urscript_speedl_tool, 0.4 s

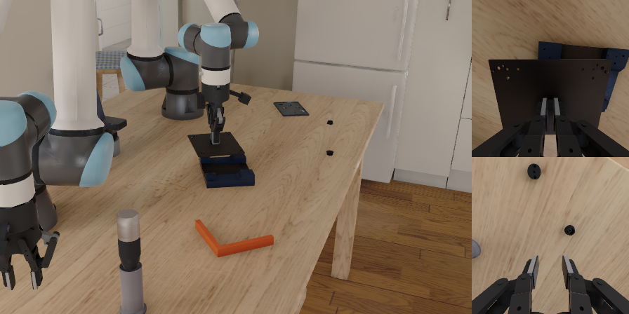R -345 568 798, 0 100 1, -100 0 -8, 34. L -43 559 1455, 0 100 1, 26 1 -97, 7. Camera 658, 1 39 92, 100 -2 0

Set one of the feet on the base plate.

speedl(in_tool([0.080, 0.091, 0.071, 0.01, 0.00, 0.91]), a=5) # right
rq_move(154) # right
speedl(in_tool([-0.016, 0.014, 0.045, -0.01, 0.00, 0.18]), a=5) # left
rq_move(255) # left
